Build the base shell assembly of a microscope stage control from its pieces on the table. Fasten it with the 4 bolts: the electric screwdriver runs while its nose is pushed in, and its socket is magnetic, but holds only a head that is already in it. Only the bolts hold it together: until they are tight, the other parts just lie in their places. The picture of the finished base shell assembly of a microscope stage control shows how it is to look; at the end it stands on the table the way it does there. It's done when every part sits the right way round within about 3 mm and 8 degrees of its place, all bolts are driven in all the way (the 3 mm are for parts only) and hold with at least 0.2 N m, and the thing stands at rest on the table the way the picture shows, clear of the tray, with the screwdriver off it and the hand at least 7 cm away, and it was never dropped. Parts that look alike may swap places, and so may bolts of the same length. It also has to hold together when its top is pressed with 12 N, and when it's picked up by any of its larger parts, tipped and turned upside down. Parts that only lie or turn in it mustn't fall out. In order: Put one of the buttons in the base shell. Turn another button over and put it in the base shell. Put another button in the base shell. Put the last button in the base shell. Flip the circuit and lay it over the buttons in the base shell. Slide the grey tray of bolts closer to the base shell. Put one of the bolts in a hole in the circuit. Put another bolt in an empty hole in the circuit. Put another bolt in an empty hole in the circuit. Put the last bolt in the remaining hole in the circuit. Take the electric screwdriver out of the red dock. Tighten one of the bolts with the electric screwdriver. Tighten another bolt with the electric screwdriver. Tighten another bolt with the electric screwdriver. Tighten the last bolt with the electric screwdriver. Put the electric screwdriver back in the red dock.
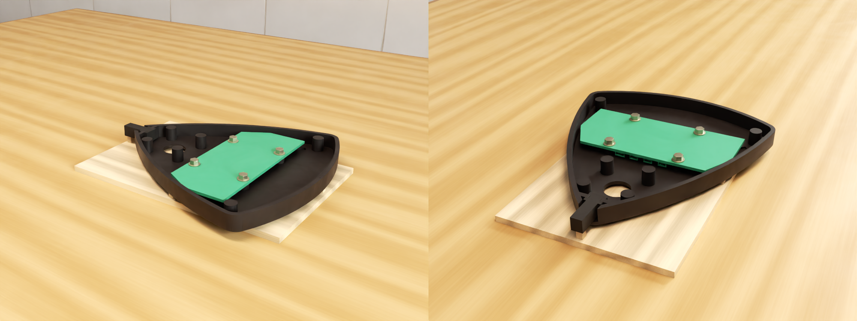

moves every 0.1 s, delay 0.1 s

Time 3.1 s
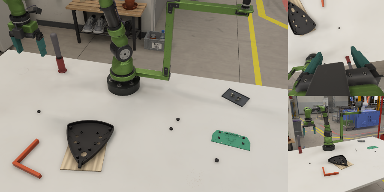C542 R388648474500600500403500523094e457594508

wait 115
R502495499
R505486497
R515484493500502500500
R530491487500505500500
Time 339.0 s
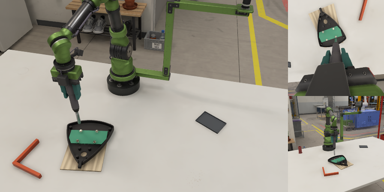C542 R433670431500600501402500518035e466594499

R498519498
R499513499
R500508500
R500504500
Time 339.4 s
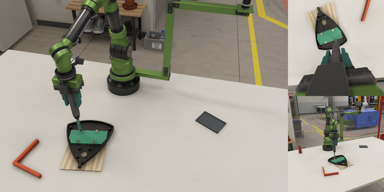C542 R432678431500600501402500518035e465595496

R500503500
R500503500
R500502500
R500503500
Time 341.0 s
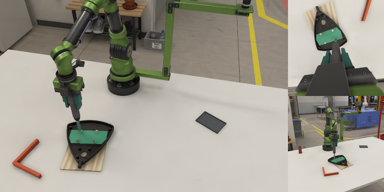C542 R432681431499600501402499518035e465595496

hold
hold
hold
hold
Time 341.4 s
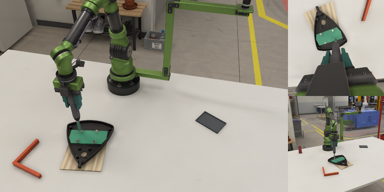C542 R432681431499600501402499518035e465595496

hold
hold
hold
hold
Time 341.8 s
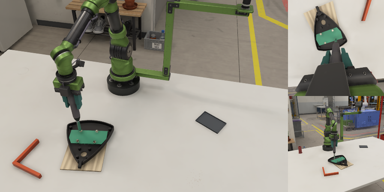C542 R432681431499600501402499518035e465595496

hold
hold
hold
hold
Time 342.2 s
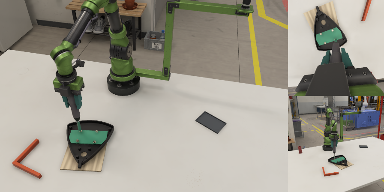C542 R432681431499600501402499518035e465595496

hold
hold
hold
hold
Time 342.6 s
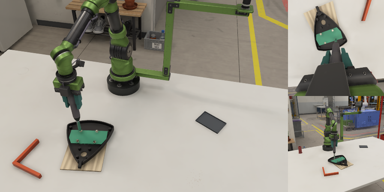C542 R432681431499600501402499518035e465595496

hold
hold
hold
hold
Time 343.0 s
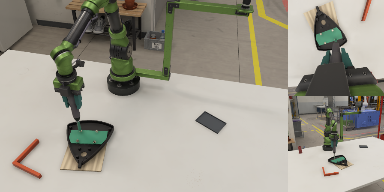C542 R432681431499600501402499518035e465595496

hold
hold
hold
hold
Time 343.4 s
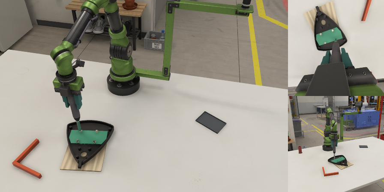C542 R432681431499600501402499518035e465595496

hold
hold
hold
hold
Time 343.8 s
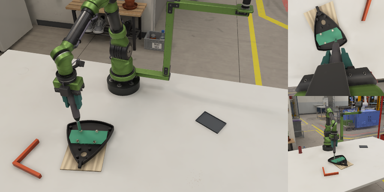C542 R432681431499600501402499518035e465595496

hold
hold
hold
hold
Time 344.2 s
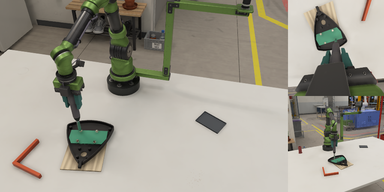C542 R432681431499600501402499518035e465595496

hold
hold
hold
hold
hold
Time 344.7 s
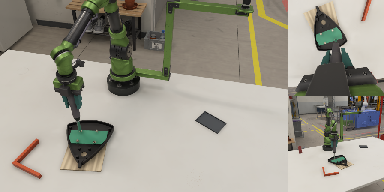C542 R432681431499600501402499518035e465595496

hold
hold
hold
hold
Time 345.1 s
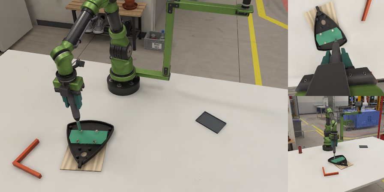C542 R432681431499600501402499518035e465595496

hold
hold
hold
hold
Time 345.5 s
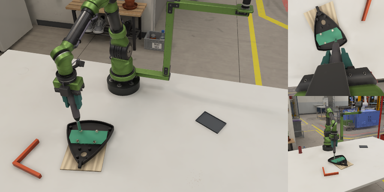C542 R432681431499600501402499518035e465595496

hold
hold
hold
hold
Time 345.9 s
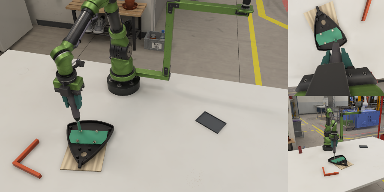C542 R432681431499600501402499518035e465595496

hold
hold
hold
hold
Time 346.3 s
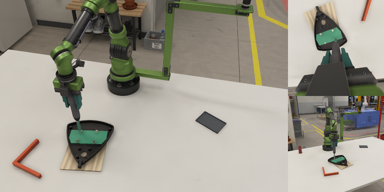C542 R432681431499600501402499518035e465595496

hold
hold
hold
hold
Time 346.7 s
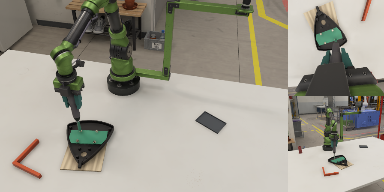C542 R432681431499600501402499518035e465595496

hold
hold
hold
hold
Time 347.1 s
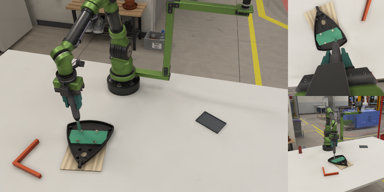C542 R432681431499600501402499518035e465595496

hold
hold
hold
hold
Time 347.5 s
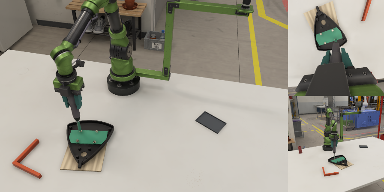C542 R432681431499600501402499518035e465595496

hold
hold
hold
hold
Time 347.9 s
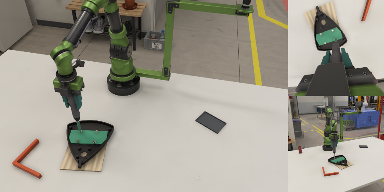C542 R432681431499600501402499518035e465595496

hold
R501504501
R501500500
R501496499
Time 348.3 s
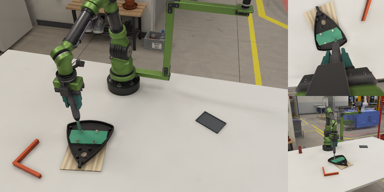C542 R432681431499600501402499518035e465595496

R502496499
R502497499
hold
hold
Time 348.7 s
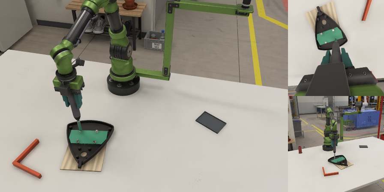C542 R433679431500600501402500518035e465595496

hold
hold
hold
hold
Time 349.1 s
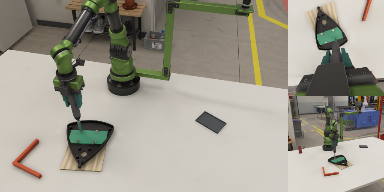C542 R433679431500600501402500518035e465595496

hold
hold
R499498501
hold
R500499500
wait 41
R500500500
R500502500
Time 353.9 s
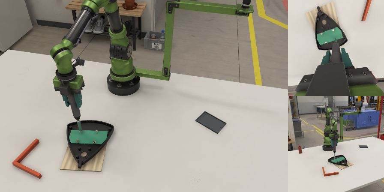C542 R433679431500600501402500518035e465595496

R500502500
R500502500
R500502500
R500503500
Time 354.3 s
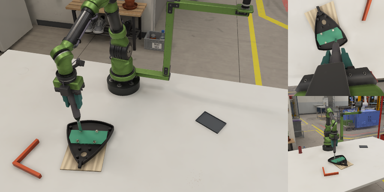C542 R433680431500600501402500518035e465595496

R500504501
R500504501
R500504501
R500505502
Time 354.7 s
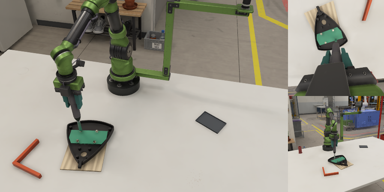C542 R433680431500600501402500518035e465595496

R500506502
R500506502
R500506502
hold
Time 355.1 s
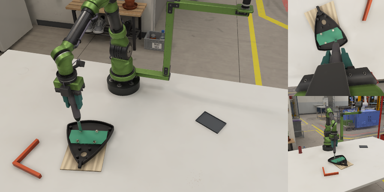C542 R433681431500600500402500518035e465595496

hold
hold
hold
hold
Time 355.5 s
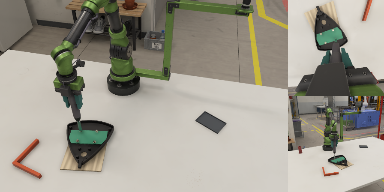C542 R433681431500600500402500518035e465595496

hold
hold
hold
hold
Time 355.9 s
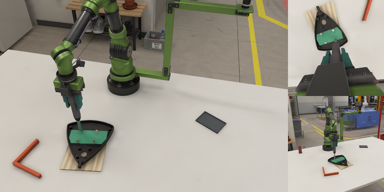C542 R433681431500600500402500518035e465595496

hold
hold
hold
hold
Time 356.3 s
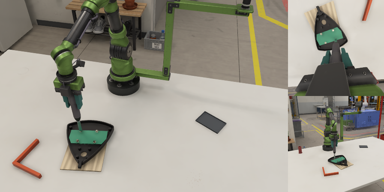C542 R433681431500600500402500518035e465595496

hold
hold
hold
hold
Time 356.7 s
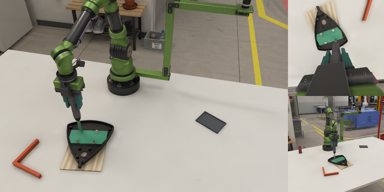C542 R433681431500600500402500518035e465595496

hold
hold
hold
hold
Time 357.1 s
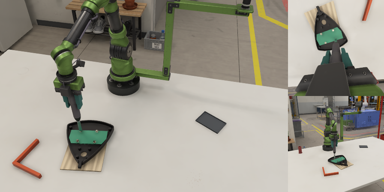C542 R433681431500600500402500518035e465595496

hold
hold
hold
hold
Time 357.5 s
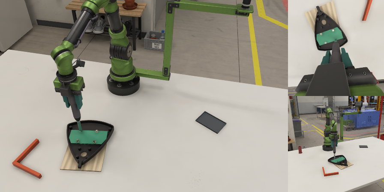C542 R433681431500600500402500518035e465595496

hold
hold
hold
hold
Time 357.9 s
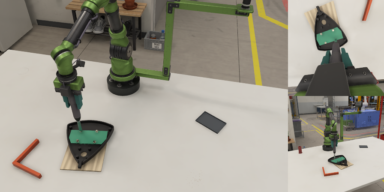C542 R433681431500600500402500518035e465595496

hold
hold
hold
hold
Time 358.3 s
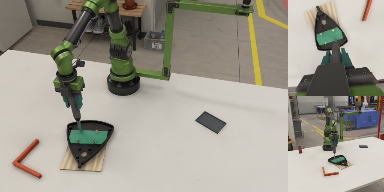C542 R433681431500600500402500518035e465595496

hold
hold
hold
hold
